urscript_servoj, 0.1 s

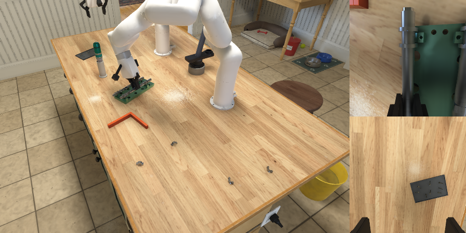R joints 24 -21 -43 125 -15 71 -107, 422 -499 270, -1 0 -100, 100 9 -1, 89. L joints 16 30 32 108 -26 70 83, 416 41 62, -14 36 -92, 34 -86 -39, 14. Camera 769 1074 771, -38 -65 -66, -87 50 0
servoj([0.4104, -0.3599, -0.7437, 2.1771, -0.2538, 1.2468, -1.8761]) # right
rq_move(0) # right
servoj([0.2714, 0.5306, 0.5540, 1.8872, -0.4535, 1.2169, 1.4408]) # left
rq_move(215) # left

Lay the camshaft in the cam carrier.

servoj([0.2741, 0.5365, 0.5509, 1.8877, -0.4572, 1.2119, 1.4439]) # left
rq_move(255) # left
